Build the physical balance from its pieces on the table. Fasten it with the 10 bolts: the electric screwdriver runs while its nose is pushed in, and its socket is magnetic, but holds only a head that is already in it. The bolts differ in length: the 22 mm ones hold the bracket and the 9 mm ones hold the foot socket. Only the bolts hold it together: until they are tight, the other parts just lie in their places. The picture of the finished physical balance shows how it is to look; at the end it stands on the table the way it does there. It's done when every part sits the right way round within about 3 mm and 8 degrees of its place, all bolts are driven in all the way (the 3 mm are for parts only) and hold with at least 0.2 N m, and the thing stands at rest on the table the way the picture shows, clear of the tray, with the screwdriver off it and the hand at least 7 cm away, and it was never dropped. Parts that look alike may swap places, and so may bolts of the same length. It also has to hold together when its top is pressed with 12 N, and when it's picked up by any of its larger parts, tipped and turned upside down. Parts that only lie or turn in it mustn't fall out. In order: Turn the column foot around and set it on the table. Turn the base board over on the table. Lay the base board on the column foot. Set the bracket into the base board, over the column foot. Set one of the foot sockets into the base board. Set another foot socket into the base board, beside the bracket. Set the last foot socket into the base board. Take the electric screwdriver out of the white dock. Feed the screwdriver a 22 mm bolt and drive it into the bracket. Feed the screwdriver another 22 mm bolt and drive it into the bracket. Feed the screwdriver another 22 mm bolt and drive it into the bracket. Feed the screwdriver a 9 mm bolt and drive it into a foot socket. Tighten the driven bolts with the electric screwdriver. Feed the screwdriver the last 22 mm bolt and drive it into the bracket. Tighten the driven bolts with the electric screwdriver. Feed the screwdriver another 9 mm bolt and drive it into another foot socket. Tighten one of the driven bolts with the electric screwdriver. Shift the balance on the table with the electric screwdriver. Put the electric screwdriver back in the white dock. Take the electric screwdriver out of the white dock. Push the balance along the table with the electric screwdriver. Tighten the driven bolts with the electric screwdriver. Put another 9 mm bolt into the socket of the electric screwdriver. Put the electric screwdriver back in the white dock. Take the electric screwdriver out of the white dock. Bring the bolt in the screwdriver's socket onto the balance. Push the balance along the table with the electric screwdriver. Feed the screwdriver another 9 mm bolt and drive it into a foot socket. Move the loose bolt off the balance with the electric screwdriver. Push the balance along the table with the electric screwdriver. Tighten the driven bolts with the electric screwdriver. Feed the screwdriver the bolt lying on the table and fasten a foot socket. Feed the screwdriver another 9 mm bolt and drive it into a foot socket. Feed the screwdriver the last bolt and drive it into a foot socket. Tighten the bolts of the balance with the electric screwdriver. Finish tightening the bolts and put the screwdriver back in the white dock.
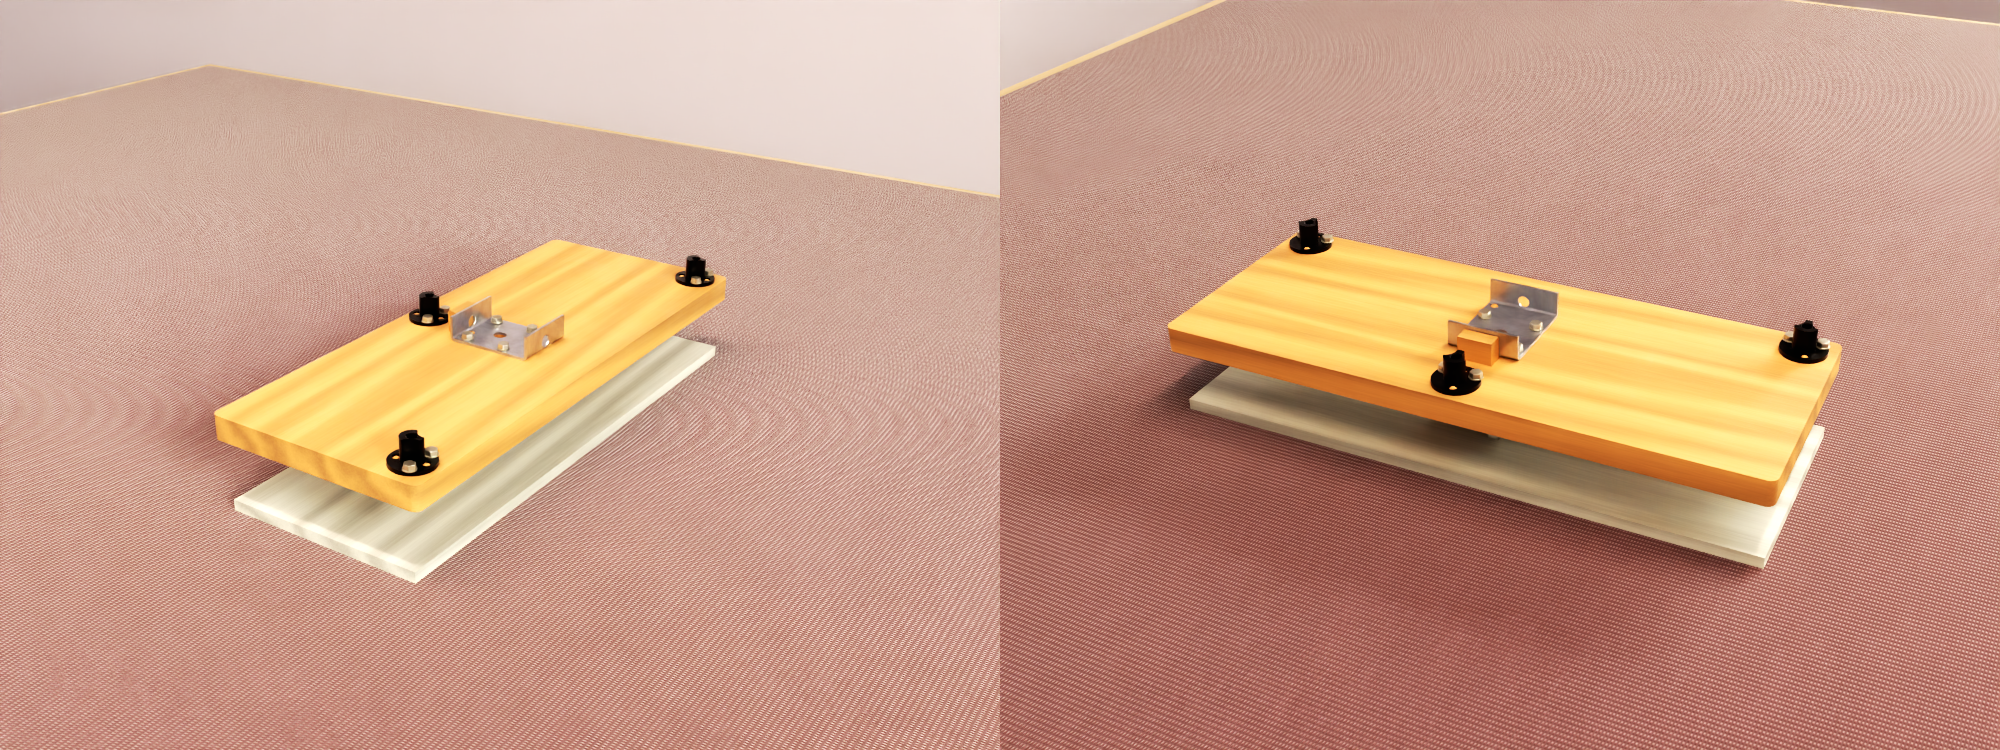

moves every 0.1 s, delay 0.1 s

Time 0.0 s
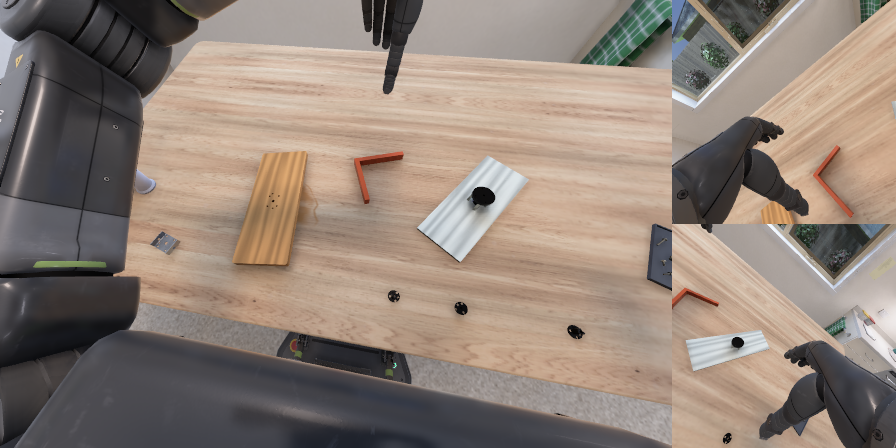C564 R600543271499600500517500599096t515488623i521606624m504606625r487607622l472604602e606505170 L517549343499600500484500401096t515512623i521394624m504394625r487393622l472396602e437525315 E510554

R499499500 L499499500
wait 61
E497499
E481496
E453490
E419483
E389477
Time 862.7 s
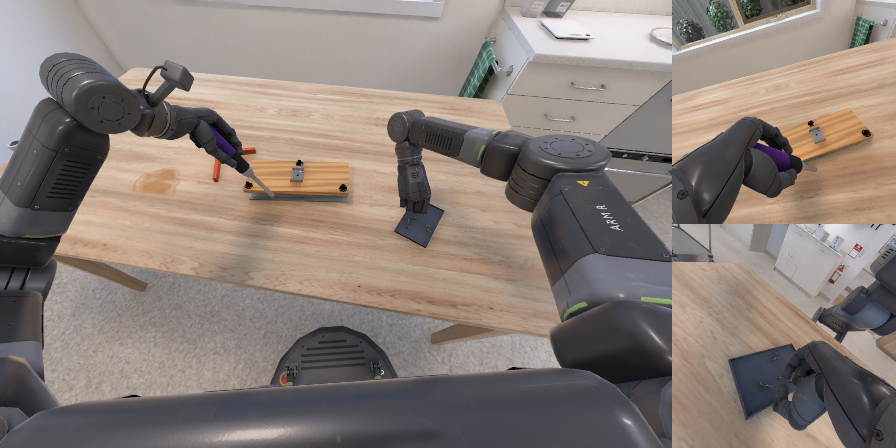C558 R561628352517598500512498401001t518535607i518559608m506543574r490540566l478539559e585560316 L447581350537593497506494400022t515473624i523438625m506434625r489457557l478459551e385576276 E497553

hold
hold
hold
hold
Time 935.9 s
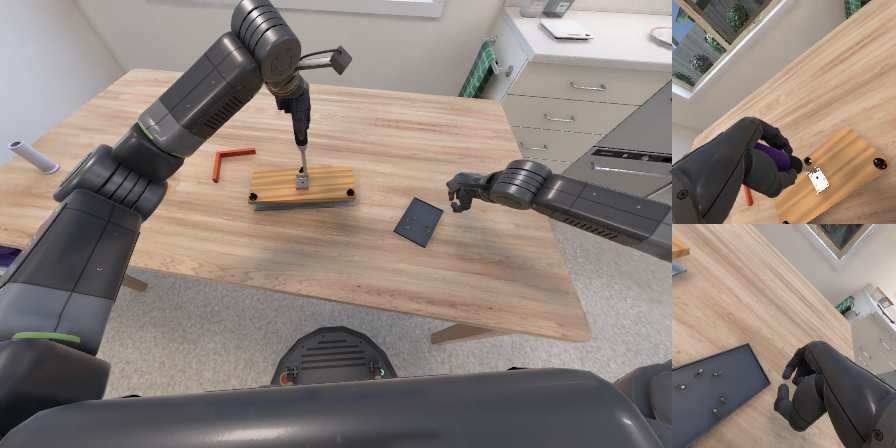C558 R586626346499600500506500600001t517536606i518559608m507544574r490540566l479539560e636559264 L485582368498600496498496400021t515473624i523439625m506435624r490457556l478459551e424564305 E497553

hold
hold
Lt501476492
hold
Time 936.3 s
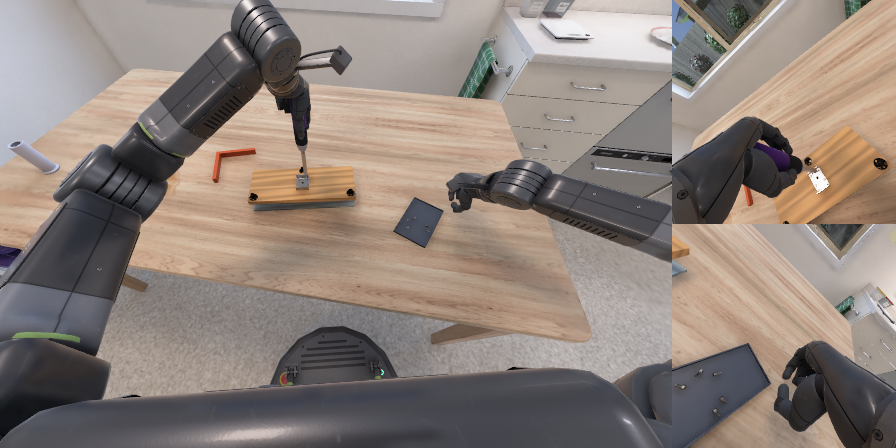C558 R586626346499600500506500600001t517536606i518559608m507544574r490540566l479539560e636559264 L485582368498600496498496400021t515473624i523439625m506435624r490457556l478459551e424564305 E497553

hold
hold
hold
hold
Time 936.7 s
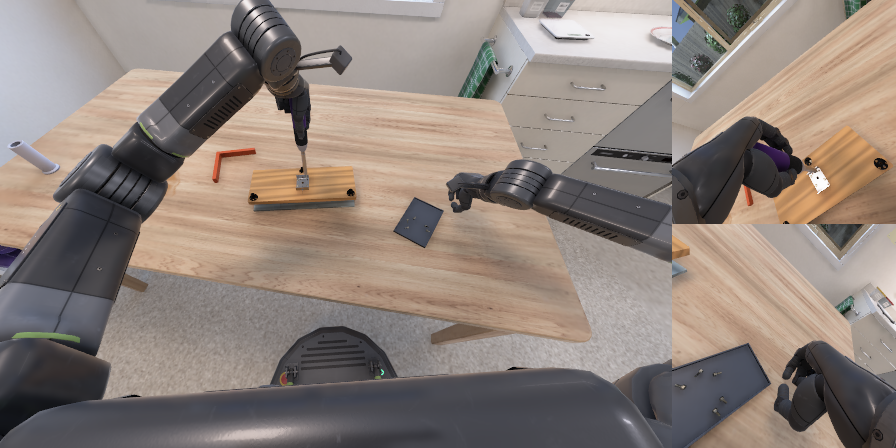C558 R586626346499600500506500600001t517536606i518559608m507544574r490540566l479539560e636559264 L485582368498600497498496400021t515473624i523439625m506435624r490457556l478459551e424564305 E497553

hold
hold
hold
L500499499
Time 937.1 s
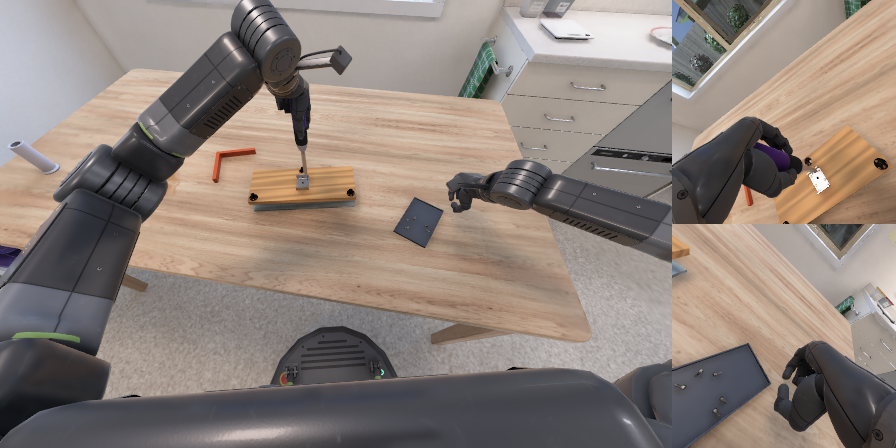C558 R586626346499600500506500600001t517536606i518559608m507544574r490540566l479539560e636559264 L485582368498600497498496400021t515473624i523439625m506435624r490457556l478459551e424564305 E497553

L500501500
L500502500
L499501499
L499501498
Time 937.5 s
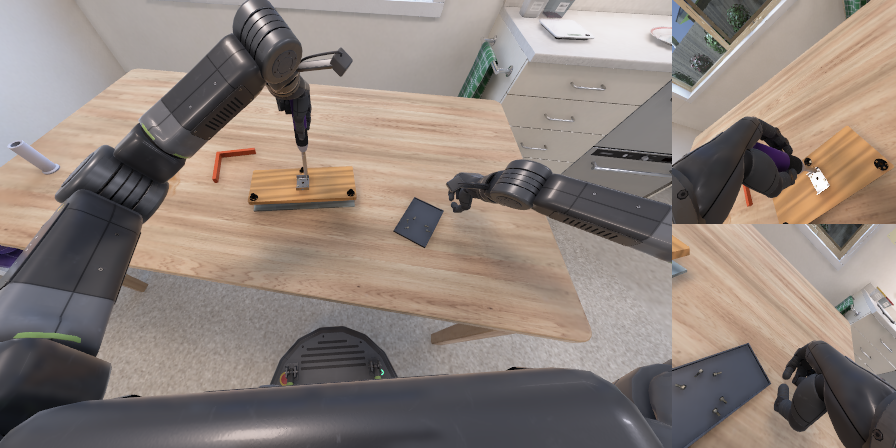C558 R586626346499600500506500600001t517536606i518559608m507544574r490540566l479539560e636559264 L485583368498600497498496400021t515473624i523439625m506435624r490457556l478459551e424565305 E497553

Lm500511496
L500500498
hold
hold
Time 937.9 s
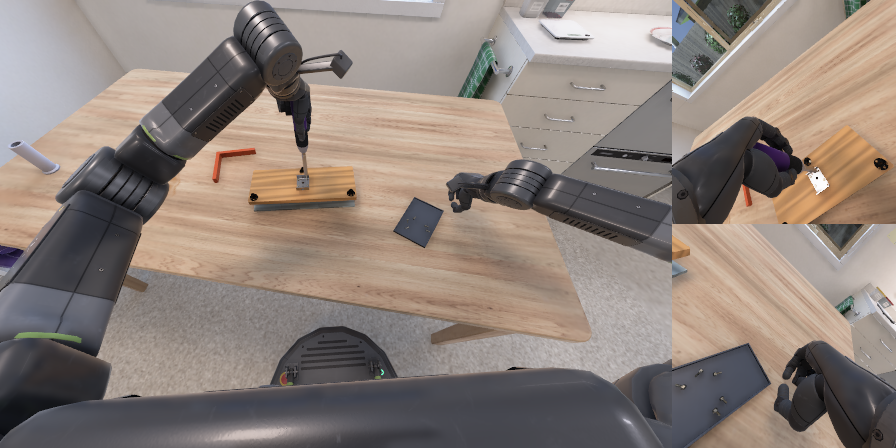C557 R583623349499600500507500600001t517536606i518559608m507544574r490540566l479539560e633557266 L483580371498600497497497400021t515473624i523439625m506435624r490457556l478459551e421562309 E497553

hold
L499500499
hold
hold
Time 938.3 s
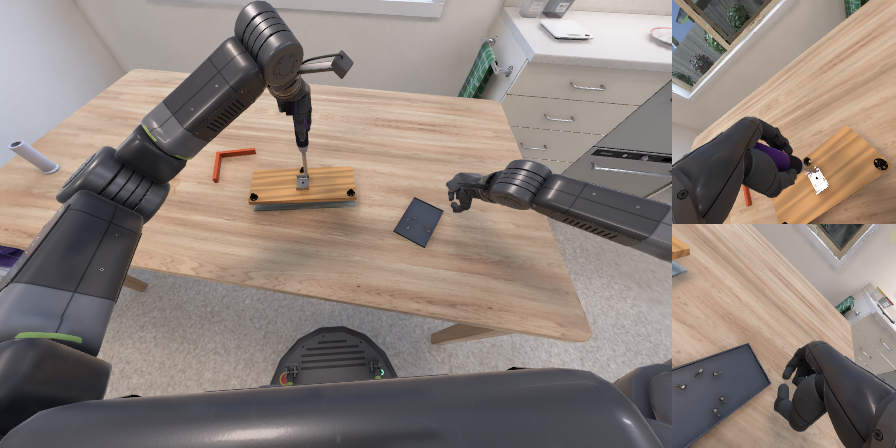C557 R583623349499600500507500600001t517536606i518559608m507544574r490540566l479539560e633557267 L483580371498600497497497400021t515473624i523439625m506435624r490457556l478459551e421562309 E497553

L498497499
L498495499
L499493497
L500492496
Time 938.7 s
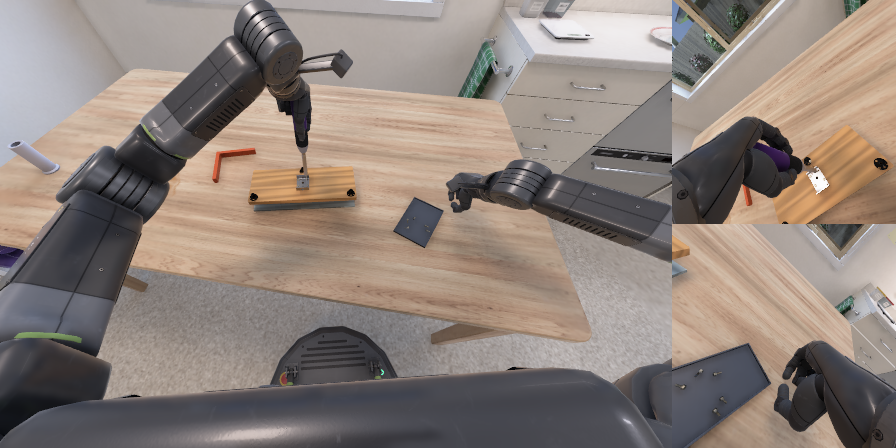C558 R586626346499600500506500600001t517536606i518559608m507544574r490540566l479539560e636559264 L485583368498600496498496400021t515473624i523439625m506434625r490457556l478459551e424565305 E497553

L500494496
hold
hold
hold
